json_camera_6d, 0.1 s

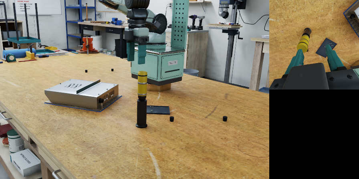R 6 -118 1041, -2 96 29, -59 -25 77, 60. Camera 1217, 1 -96 -29
{"arm": {"position": [0.006, -0.118, 1.041], "rotation": [-0.809, 0.159, -0.565, -0.587, -0.246, 0.771], "gripper": 0.060}}

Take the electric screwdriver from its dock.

{"arm": {"position": [0.026, -0.103, 1.021], "rotation": [-0.781, 0.171, -0.601, -0.625, -0.230, 0.746], "gripper": 0.060}}
